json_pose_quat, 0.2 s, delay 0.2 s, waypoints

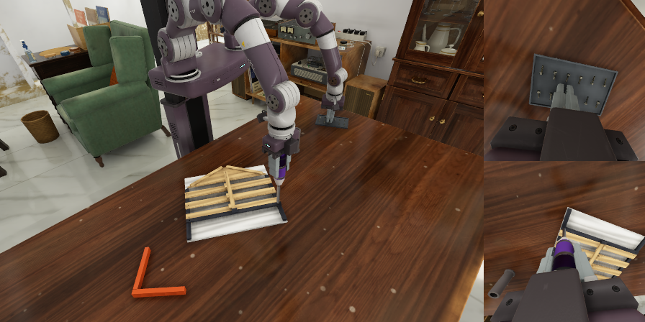R 519 -322 930, 1 0 -100, -28 -96 0, 35. L 499 286 780, -3 16 -99, 97 23 0, 4. Base. Camera 753 -846 1423, -44 64 -63, 84 53 -5
{"right": {"position": [0.519, -0.322, 0.930], "rotation": [0.000, 0.990, -0.142, 0.003], "gripper": 0.035}, "left": {"position": [0.499, 0.286, 0.780], "rotation": [0.065, -0.619, -0.781, -0.054], "gripper": 0.004}, "base": [0.000, 0.000, 0.000]}

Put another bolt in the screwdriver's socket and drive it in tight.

{"right": {"position": [0.516, -0.322, 0.927], "rotation": [-0.002, 0.990, -0.141, 0.004], "gripper": 0.000}, "left": {"position": [0.500, 0.285, 0.778], "rotation": [0.044, -0.620, -0.782, -0.036], "gripper": 0.007}, "base": [0.000, 0.000, 0.001]}
